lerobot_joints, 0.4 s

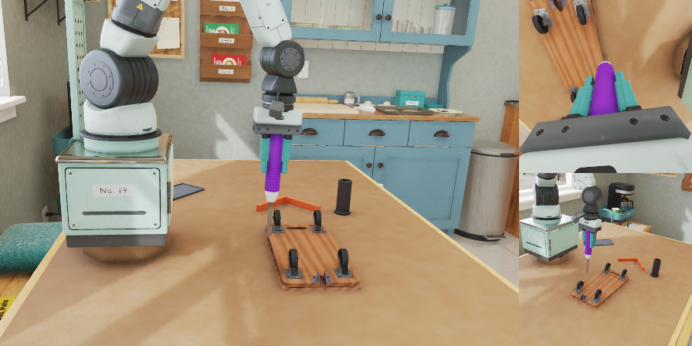R joints 34 22 30 136 -24 28 -73, 317 -77 209, -3 -1 -100, -100 3 3, 32. Camera 144 -1026 453, 14 95 -26, 99 -14 4
{"j1.pos": 34.2, "j2.pos": 22.1, "j3.pos": 29.7, "j4.pos": 136.0, "j5.pos": -24.0, "j6.pos": 28.0, "j7.pos": -72.7, "grip.pos": 34}

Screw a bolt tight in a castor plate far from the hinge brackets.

{"j1.pos": 19.8, "j2.pos": 22.0, "j3.pos": 29.9, "j4.pos": 134.6, "j5.pos": -24.2, "j6.pos": 28.5, "j7.pos": -58.2, "grip.pos": 0}
